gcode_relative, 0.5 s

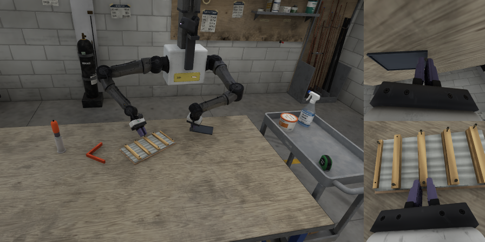R 439 -396 46, 68 35 -64, 51 -86 8, 14. L 423 -38 51, -31 12 -94, -62 -77 11, 6. Base. Camera 1700 -562 969, -80 27 -54, 28 96 6

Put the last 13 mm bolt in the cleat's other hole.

T2 G91 G1 X-17.2 Y-111.9 Z4.9 A-16.3 B-20.5 C-14.5 S0.0
